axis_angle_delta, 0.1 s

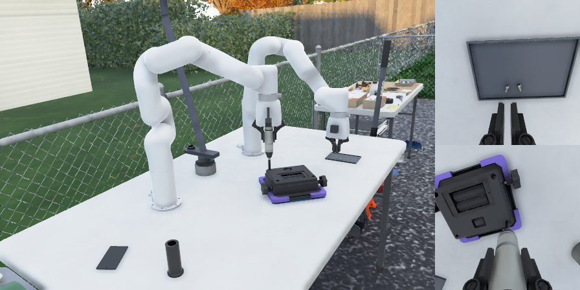R 338 17 223, 0 0 -100, -87 -49 0, 34. L 477 419 65, 0 -9 -100, 100 -1 0, 8. Camera 1039 -1213 677, -59 74 -32, 80 60 -7

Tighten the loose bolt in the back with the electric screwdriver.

right position: -0.1 -0.1 -0.5; rotation: 0.95 -0.14 -0.27 0.1; gripper: 0.0
left position: 0.0 0.0 0.0; gripper: 0.9
